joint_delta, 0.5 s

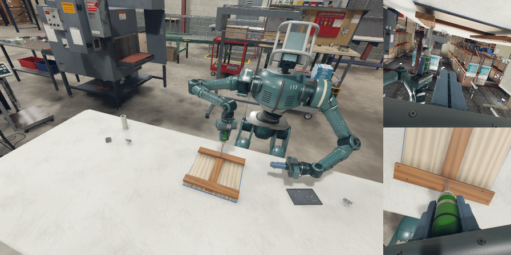R joints 82 63 -85 123 85 -89 30, 379 -245 936, 2 1 -100, 50 -87 0, 31. L joints 29 43 -54 94 139 -44 83, 430 42 881, 9 -99 -10, 100 9 0, 2. Torso joints 389. Base. Camera 1264 -148 1595, -78 -27 -56, -35 94 4

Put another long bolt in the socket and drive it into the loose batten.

R492500496497493506498469 L501500500499500500500498 B500500500
